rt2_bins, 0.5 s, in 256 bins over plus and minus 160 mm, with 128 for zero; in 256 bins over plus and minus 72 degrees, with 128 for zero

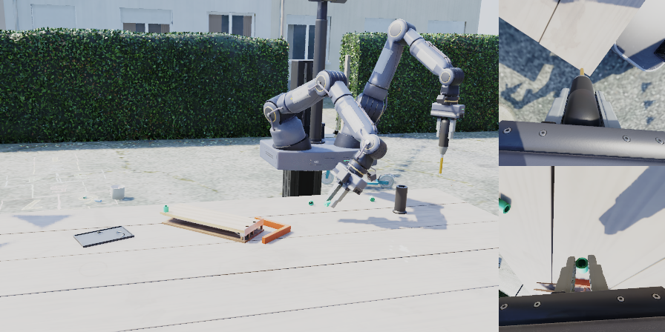R 587 -198 61, -12 -56 -82, 90 28 -33, 17. L 375 372 230, 0 0 -100, -88 -47 0, 36. Base. Camera 1974 -861 538, -94 26 -23, 26 96 2

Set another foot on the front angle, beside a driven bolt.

0 147 77 132 134 154 184 234 128 128 128 128 128 128 210 128 128 128
